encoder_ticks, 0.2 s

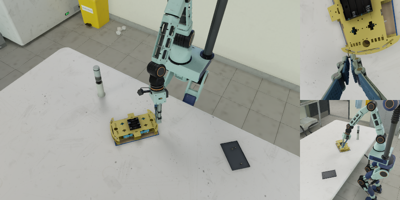R joints -5 19 1 126 31 23 21, 472 107 854, 23 24 -94, -64 -70 -33, 6. Torso joints 279. Base. Camera 1087 396 1830, -55 -31 -77, -52 85 3
1988,2263,2059,3478,2400,2314,2292,6,279,0,0,2048

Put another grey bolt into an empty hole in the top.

2090,2259,2086,3494,2521,2314,2251,6,279,0,0,2048
